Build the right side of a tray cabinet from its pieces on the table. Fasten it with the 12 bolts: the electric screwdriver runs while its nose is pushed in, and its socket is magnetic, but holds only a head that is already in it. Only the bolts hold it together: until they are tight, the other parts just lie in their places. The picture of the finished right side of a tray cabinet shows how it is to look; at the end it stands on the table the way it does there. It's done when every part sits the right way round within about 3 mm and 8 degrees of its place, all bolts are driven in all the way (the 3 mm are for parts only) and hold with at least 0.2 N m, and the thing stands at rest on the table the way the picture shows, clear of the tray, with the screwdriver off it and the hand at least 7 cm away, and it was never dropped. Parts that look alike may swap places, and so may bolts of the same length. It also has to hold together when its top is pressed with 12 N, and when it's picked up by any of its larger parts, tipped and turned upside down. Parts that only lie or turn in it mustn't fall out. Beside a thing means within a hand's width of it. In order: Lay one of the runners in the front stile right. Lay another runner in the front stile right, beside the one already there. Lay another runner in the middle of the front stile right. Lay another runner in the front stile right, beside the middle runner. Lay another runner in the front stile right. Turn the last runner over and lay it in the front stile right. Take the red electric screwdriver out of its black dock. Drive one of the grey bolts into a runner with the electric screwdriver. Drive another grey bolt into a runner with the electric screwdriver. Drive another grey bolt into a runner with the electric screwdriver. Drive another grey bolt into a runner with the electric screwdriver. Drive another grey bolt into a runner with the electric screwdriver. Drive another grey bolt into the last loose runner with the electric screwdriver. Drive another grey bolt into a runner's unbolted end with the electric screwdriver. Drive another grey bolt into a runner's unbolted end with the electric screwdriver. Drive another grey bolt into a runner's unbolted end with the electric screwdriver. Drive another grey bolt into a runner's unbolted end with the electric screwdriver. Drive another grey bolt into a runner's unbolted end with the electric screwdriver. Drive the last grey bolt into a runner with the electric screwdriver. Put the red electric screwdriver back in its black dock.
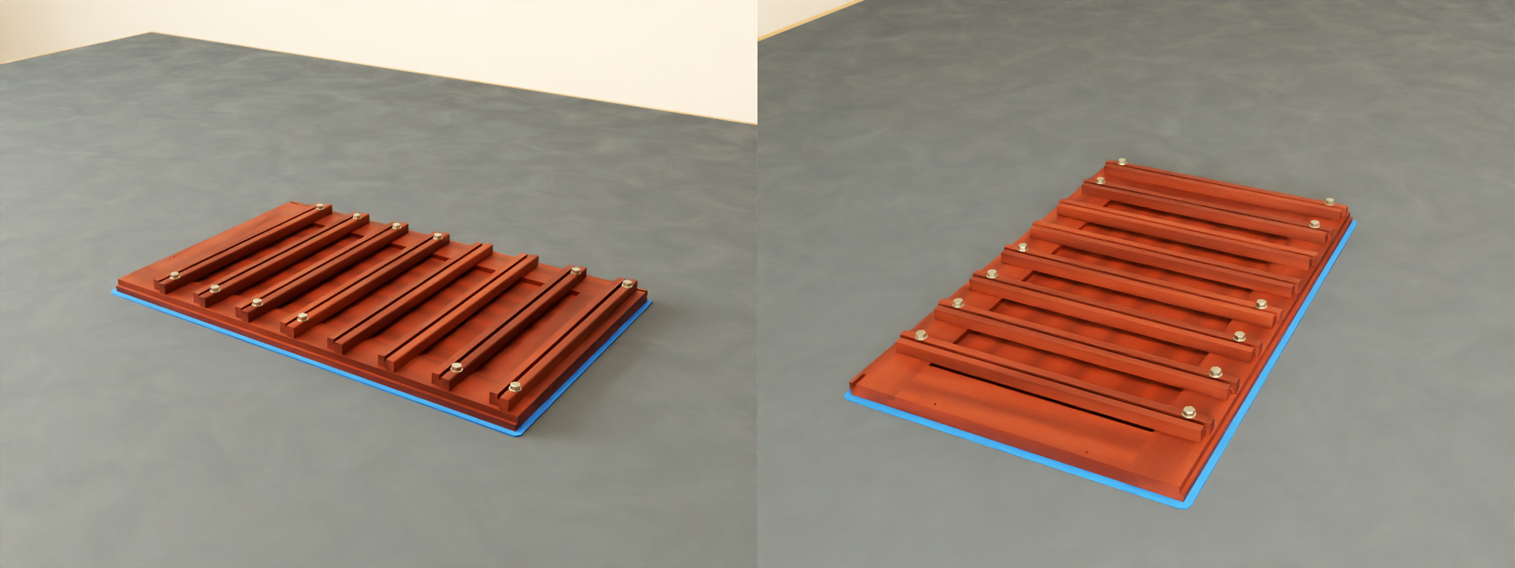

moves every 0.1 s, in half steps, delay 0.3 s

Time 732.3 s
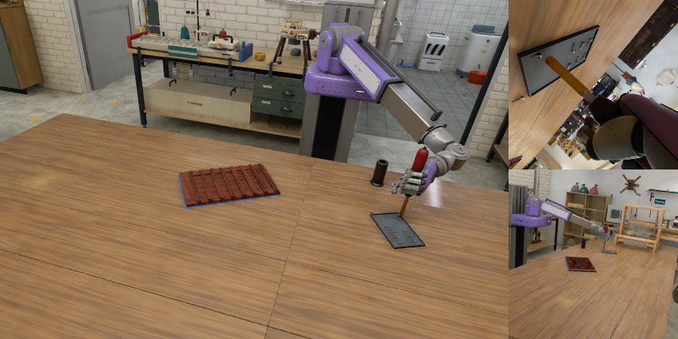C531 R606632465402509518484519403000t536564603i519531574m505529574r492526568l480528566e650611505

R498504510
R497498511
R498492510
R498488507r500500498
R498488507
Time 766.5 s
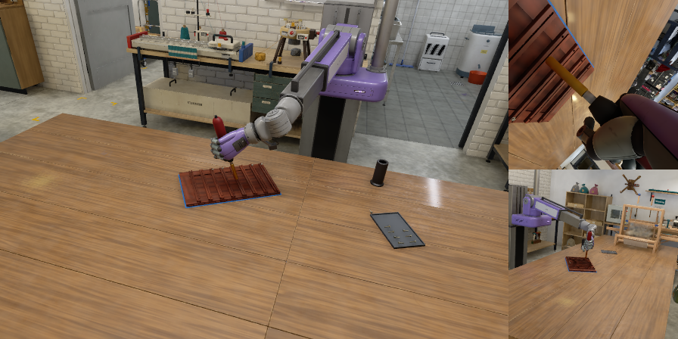C531 R477627495423527558454540421000t536564603i519532573m505529574r492526569l480528566e539594509

R582492435494466506500r499500498
R583492436496466504500
R585490441494468503500
R587490444494468503500
R589492448494468503500
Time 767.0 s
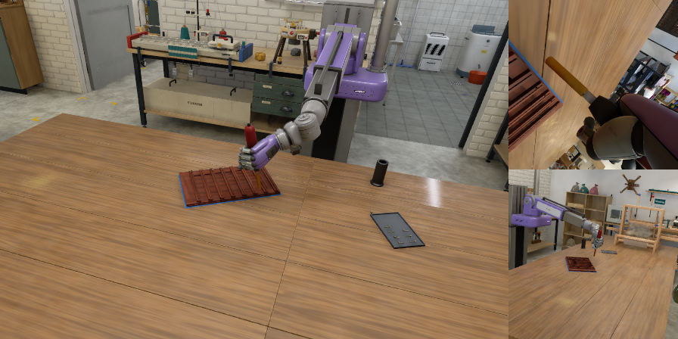C531 R494626478409524535475537410000t536564603i519532573m505529574r492526569l480528566e553595508

R591494451494466503500
R593494455494468503500
R594496456494468503500r500501498
R597498459493470501500
R595498464493470501500
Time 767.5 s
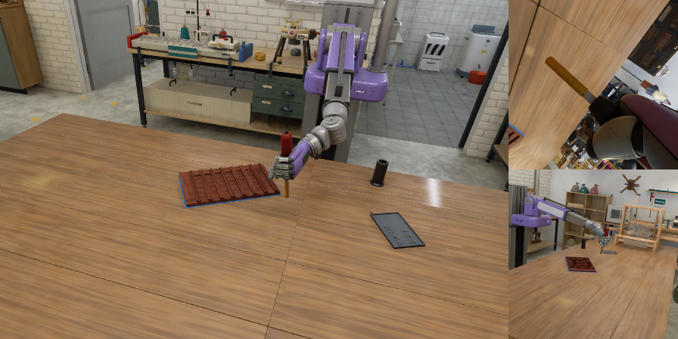C531 R516624462402521508499533406000t536564603i519532573m505529574r491526568l480528566e569595508

R594498468493470501500
R595498469494470503500i502498497
R598502475493470501500
R599504479494470500500r501500498
R604506483494470500500
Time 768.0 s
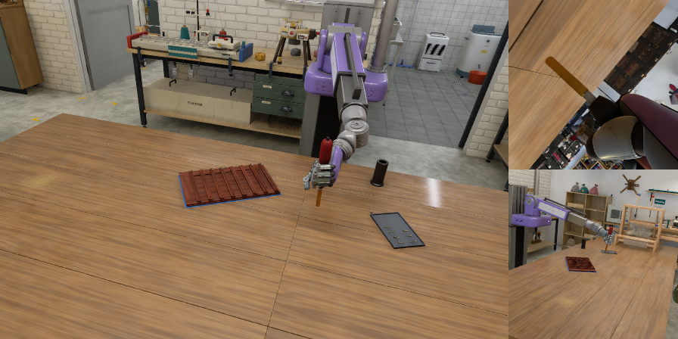C531 R543624450404517479525528407000t536564603i519532573m505529574r491526568l480528566e587598510

R603506486494470500500i501499496
R603506489494470500500
R603504492493472498500
R603504495493472498500
R599504499494472500500i500499496r499500499
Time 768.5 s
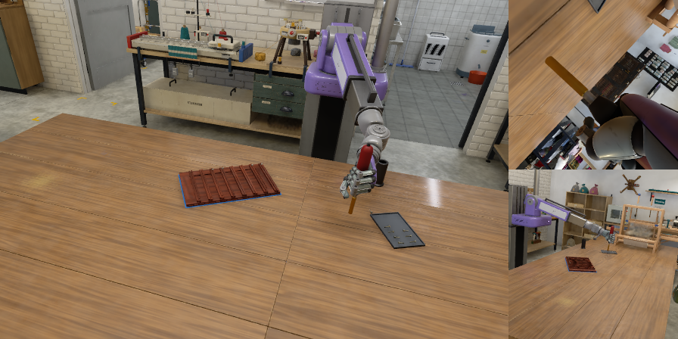C531 R566625444411513457545525414000t536564603i520531574m505529574r492526568l480528566e598601513

R588506502496474499500
R575508503496478499500r499499499
R548516501497484497500
R525522500
R507522502i501500496
